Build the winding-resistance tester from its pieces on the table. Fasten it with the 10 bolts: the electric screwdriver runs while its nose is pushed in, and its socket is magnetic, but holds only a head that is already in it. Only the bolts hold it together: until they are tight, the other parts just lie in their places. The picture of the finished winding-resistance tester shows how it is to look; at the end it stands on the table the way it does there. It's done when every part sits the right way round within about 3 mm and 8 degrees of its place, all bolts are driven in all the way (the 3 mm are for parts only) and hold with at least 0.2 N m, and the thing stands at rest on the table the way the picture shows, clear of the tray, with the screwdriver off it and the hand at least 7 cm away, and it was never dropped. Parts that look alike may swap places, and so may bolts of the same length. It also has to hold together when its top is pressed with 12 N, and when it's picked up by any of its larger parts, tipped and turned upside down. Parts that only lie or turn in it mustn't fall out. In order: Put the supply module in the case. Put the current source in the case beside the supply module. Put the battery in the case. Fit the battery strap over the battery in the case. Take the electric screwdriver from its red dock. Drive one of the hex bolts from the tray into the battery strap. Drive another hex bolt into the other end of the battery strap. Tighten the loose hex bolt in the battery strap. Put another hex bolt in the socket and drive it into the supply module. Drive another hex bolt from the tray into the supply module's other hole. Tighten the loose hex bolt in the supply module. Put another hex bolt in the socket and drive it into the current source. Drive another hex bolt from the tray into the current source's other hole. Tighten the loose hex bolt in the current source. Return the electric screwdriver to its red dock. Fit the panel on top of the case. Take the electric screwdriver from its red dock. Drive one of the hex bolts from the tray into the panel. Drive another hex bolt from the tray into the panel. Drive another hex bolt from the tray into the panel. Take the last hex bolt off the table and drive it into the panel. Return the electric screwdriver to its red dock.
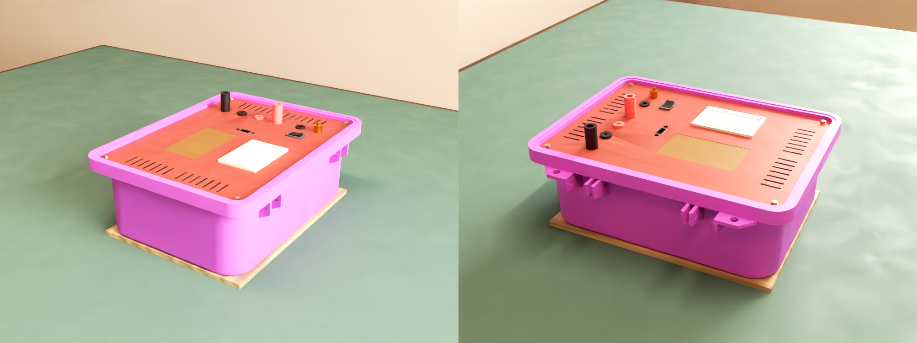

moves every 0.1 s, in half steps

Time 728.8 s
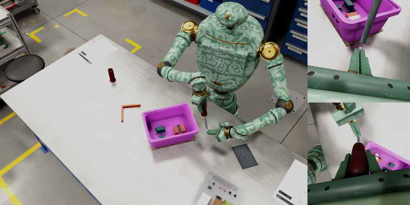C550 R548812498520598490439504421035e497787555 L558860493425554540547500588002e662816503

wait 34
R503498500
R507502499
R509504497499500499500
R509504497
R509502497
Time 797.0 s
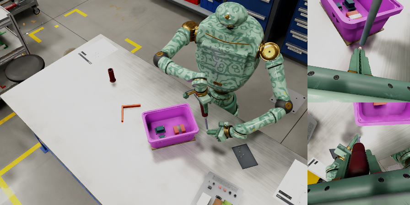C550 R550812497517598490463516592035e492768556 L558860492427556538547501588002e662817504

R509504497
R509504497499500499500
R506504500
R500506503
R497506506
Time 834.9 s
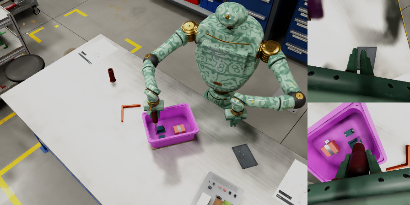C550 R479833503501600499400501504035e476788575 L592839489500600501600500504008e664787489

R501498496
R504500499
R506500500
R506500503
R504500504
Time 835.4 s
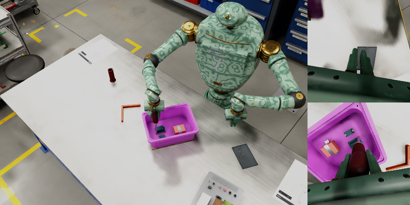C550 R480833503500600499400500504035e476788575 L592839489500600501600500504008e664787489

R501500504
R499500501
R499502501
R500504500
hold
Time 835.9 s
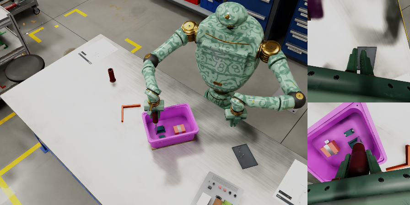C550 R480833503500600499400500504035e476788575 L592839489500600501600500504008e664787489

R501504501
R501506501
hold
hold
hold
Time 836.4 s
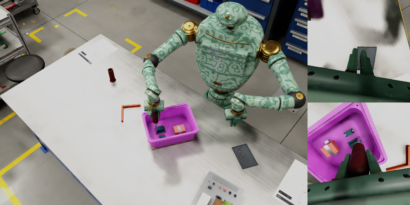C550 R480833503500600499400500505035e476788575 L592839489500600501600500504008e664787489

R499504501
hold
R500506500
hold
hold
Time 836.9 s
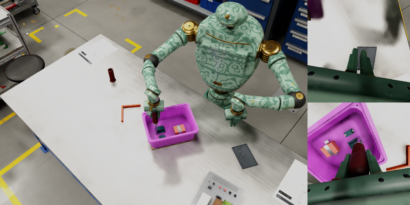C550 R480834503501600499400501504035e476788575 L592839489500600501600500504008e664787489

hold
hold
R501506501
hold
hold
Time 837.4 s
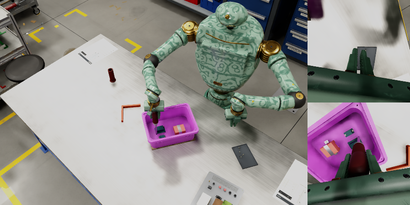C550 R480834503500600499400500504035e476788575 L592839489500600501600500504008e664787489

hold
R500506500
hold
hold
hold
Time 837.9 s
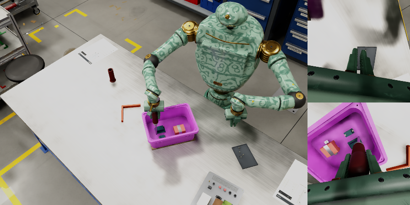C550 R480834503500600499400501504035e477788575 L592839489500600501600500504008e664787489

hold
hold
hold
hold
hold
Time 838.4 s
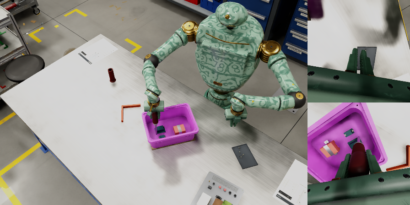C550 R480834503500600499400501504035e477788575 L592839489500600501600500504008e664787489

hold
hold
hold
R501504501
hold
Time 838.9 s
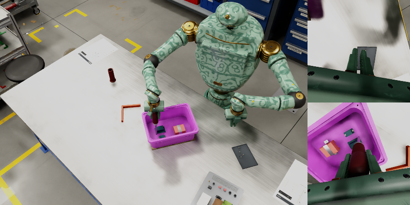C550 R480834503500600499400500503035e477789575 L592839489500600501600500504008e664787489

hold
hold
hold
hold
hold
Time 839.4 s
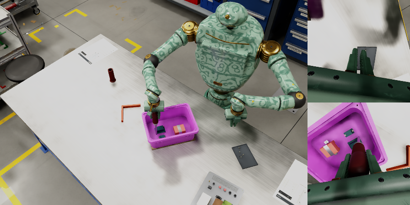C550 R480834503500600499400500504035e476789575 L592839489500600501600500504008e664787489

hold
hold
hold
hold
hold
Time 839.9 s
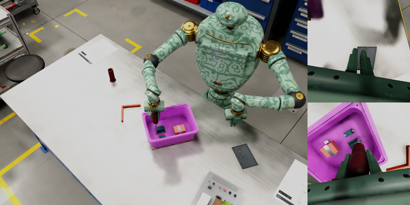C550 R480834503500600499400500504035e476789575 L592839489500600501600500504008e664787489

hold
hold
hold
hold
hold
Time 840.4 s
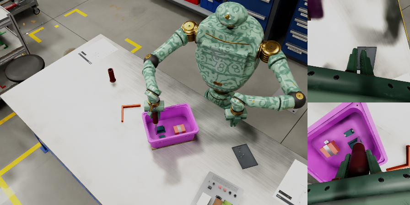C550 R480834503500600499400500504035e476789575 L592839489500600501600500504008e664787489

hold
hold
hold
hold
hold
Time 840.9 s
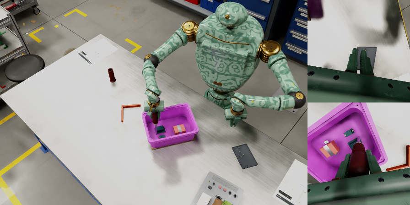C550 R480834503500600499400500504035e476789575 L592839489500600501600500504008e664787489

hold
hold
hold
hold
hold
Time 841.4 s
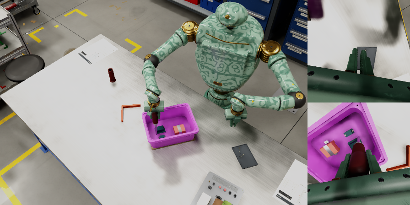C550 R480834503500600499400500504035e476789575 L592839489500600501600500504008e664787489

hold
hold
hold
hold
hold
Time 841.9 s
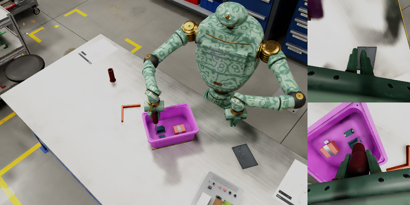C550 R480834503500600499400500504035e476789575 L592839489500600501600500504008e664787489

hold
hold
hold
hold
hold
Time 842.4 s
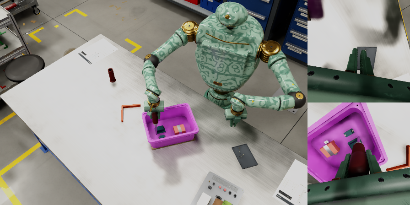C550 R480834503500600499400500504035e476789575 L592839489500600501600500504008e664787489

hold
hold
hold
hold
hold
